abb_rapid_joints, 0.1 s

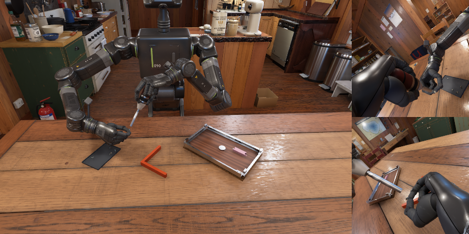R joints 61 55 -72 83 149 -52 -16, 478 -158 126, -45 80 -39, 87 49 0, 0, tips 18 39 106, 19 52 108, 7 45 63, -10 43 56, -22 42 51. L joints 51 12 -39 117 48 -68 4, 450 -94 261, 26 -46 -85, -38 76 -53, 28, tips 15 -24 124, 24 -67 125, 6 -67 125, -10 -43 56, -22 -42 51. Torso joints 250. Base. Camera 1194 1 658, -84 5 -54, 5 100 0
T_ROB_R: MoveAbsJ [60.7,55.3,-71.7,82.7,149.0,-52.2,-15.8], vmax, fine, tool0;
T_ROB_R: g_MoveTo 0.0;
T_ROB_R: Set_thumb [17.8,39.3,105.9];
T_ROB_R: Set_index [19.1,51.5,107.8];
T_ROB_R: Set_middle [6.9,45.0,62.6];
T_ROB_R: Set_ring [-10.0,43.4,55.8];
T_ROB_R: Set_little [-21.7,41.6,51.0];
T_ROB_L: MoveAbsJ [51.3,11.8,-38.6,116.6,48.5,-68.1,4.0], vmax, fine, tool0;
T_ROB_L: g_MoveTo 27.7;
T_ROB_L: Set_thumb [15.3,-24.0,124.2];
T_ROB_L: Set_index [23.8,-66.8,125.4];
T_ROB_L: Set_middle [5.6,-66.7,125.3];
T_ROB_L: Set_ring [-9.8,-43.1,55.9];
T_ROB_L: Set_little [-22.2,-41.5,50.8];
Set_torso [250.2];
Set_base [0.0,0.0,0.0];

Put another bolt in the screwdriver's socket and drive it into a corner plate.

T_ROB_R: Set_thumb [21.4,54.5,95.9];
T_ROB_R: Set_index [22.7,37.1,97.3];
T_ROB_R: Set_middle [6.9,44.7,62.7];
T_ROB_R: Set_ring [-10.3,42.9,55.9];
T_ROB_R: Set_little [-21.2,41.4,51.3];
T_ROB_L: MoveAbsJ [49.8,11.6,-39.5,117.0,47.1,-67.2,4.0], vmax, fine, tool0;
T_ROB_L: g_MoveTo 12.4;
T_ROB_L: Set_thumb [18.9,-55.1,113.1];
T_ROB_L: Set_index [21.2,-48.7,119.4];
T_ROB_L: Set_middle [5.5,-54.3,120.4];
T_ROB_L: Set_ring [-9.9,-43.3,55.8];
T_ROB_L: Set_little [-22.0,-41.5,50.7];
Set_base [-0.1,0.0,0.0];
